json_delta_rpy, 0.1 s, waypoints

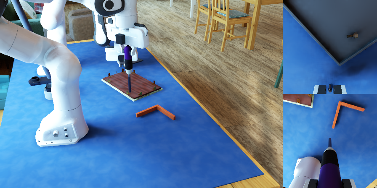R 334 -341 333, 0 0 -100, 55 -84 0, 31. L 433 227 25, 0 0 -100, 93 -36 0, 9. Camera 60 -1442 758, 25 84 -49, 96 -29 -2

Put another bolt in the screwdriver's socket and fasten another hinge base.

{"right": {"position": {"x": 0.2, "y": 0.9, "z": 0.7}, "rotation": {"roll": 0.6, "pitch": 0.0, "yaw": 0.0}, "grip": 0.00}, "left": {"position": {"x": 0.0, "y": 0.6, "z": -8.3}, "rotation": {"roll": 0.0, "pitch": 0.0, "yaw": 0.4}}}
